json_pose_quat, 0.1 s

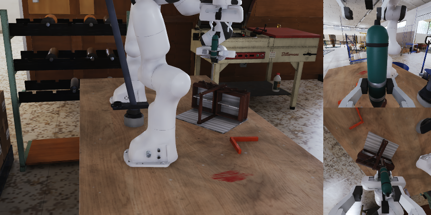R 402 -53 483, 1 0 -100, -87 50 -1, 52. L 408 12 356, -49 -85 18, -87 50 0, 30. Camera -231 -1581 674, 22 91 -34, 98 -22 3
{"right": {"position": [0.402, -0.053, 0.483], "rotation": [0.003, -0.501, 0.866, -0.002], "gripper": 0.052}, "left": {"position": [0.408, 0.012, 0.356], "rotation": [0.665, 0.322, -0.555, 0.383], "gripper": 0.030}}

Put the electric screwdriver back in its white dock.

{"right": {"position": [0.401, -0.103, 0.486], "rotation": [0.002, -0.500, 0.866, -0.003]}, "left": {"position": [0.420, 0.045, 0.362], "rotation": [0.665, 0.321, -0.555, 0.382], "gripper": 0.001}}
